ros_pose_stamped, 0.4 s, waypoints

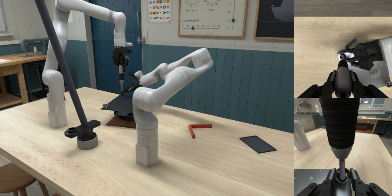R 461 166 139, -30 84 -46, 94 34 1, 34. L 454 176 289, 0 1 -100, 0 -100 -1, 31. Camera -679 -907 599, 75 58 -31, 61 -79 -2
right_pose: {position: {x: 0.4609, y: 0.1663, z: 0.1393}, orientation: {x: -0.490, y: -0.699, z: -0.301, w: 0.425}}
right_gripper: {position: 0.0340}
left_pose: {position: {x: 0.4537, y: 0.1761, z: 0.2888}, orientation: {x: -1.000, y: -0.002, z: 0.000, w: 0.004}}
left_gripper: {position: 0.0306}

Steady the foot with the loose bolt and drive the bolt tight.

right_pose: {position: {x: 0.4608, y: 0.1658, z: 0.1422}, orientation: {x: -0.489, y: -0.698, z: -0.301, w: 0.427}}
right_gripper: {position: 0.0243}
left_pose: {position: {x: 0.4540, y: 0.1765, z: 0.2848}, orientation: {x: -1.000, y: 0.000, z: -0.001, w: 0.004}}
left_gripper: {position: 0.0208}
